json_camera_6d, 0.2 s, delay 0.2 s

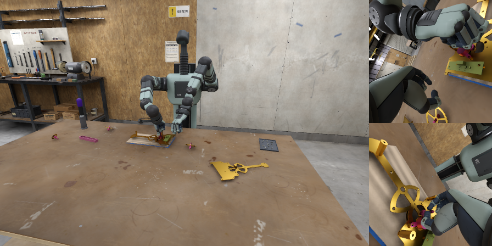R -149 72 1226, 12 94 31, 16 -33 93, 0, tips 15 30 90, 16 46 92, 5 37 56, -8 35 50. L -41 65 1156, 6 99 13, 62 -14 77, 8, tips 15 -25 91, 15 -54 92, 5 -36 62, -8 -34 55. Base. Camera 526, 0 -94 -34
{"right": {"position": [-0.149, 0.072, 1.226], "rotation": [-0.980, 0.058, 0.188, 0.160, -0.325, 0.932], "gripper": 0.000, "thumb": [0.015, 0.030, 0.090], "index": [0.016, 0.046, 0.092], "middle": [0.005, 0.037, 0.056], "ring": [-0.008, 0.035, 0.050]}, "left": {"position": [-0.041, 0.065, 1.156], "rotation": [-0.785, -0.036, 0.619, 0.617, -0.140, 0.775], "gripper": 0.008, "thumb": [0.015, -0.025, 0.091], "index": [0.015, -0.054, 0.092], "middle": [0.005, -0.036, 0.062], "ring": [-0.008, -0.034, 0.055]}, "base": [0.000, 0.000, 0.000]}

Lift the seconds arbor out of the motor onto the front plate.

{"right": {"position": [-0.148, 0.071, 1.226], "rotation": [-0.981, 0.058, 0.188, 0.159, -0.325, 0.932], "gripper": 0.007, "thumb": [0.015, 0.026, 0.090], "index": [0.015, 0.053, 0.092], "middle": [0.005, 0.037, 0.061], "ring": [-0.008, 0.034, 0.054]}, "left": {"position": [-0.040, 0.065, 1.156], "rotation": [-0.785, -0.035, 0.619, 0.617, -0.140, 0.774], "gripper": 0.008, "thumb": [0.014, -0.024, 0.091], "index": [0.015, -0.054, 0.092], "middle": [0.005, -0.036, 0.062], "ring": [-0.008, -0.034, 0.056]}, "base": [0.000, 0.000, 0.000]}
